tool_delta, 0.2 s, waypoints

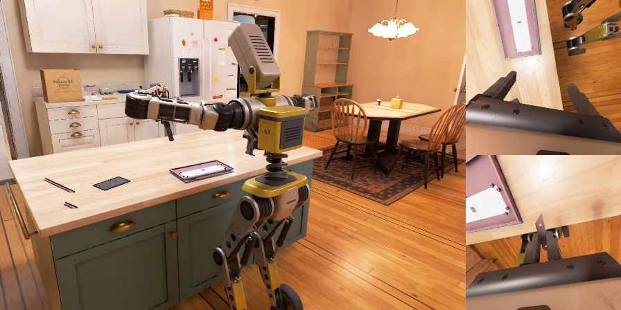R 104 517 1718, -20 97 -17, 81 26 53, 14. L -282 352 1432, 19 97 16, 27 11 -96, 103. Base. Camera 620, 1 30 95, 100 -2 0

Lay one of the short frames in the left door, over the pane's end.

R507458492525497498486 L527481518511524492500 B500500500
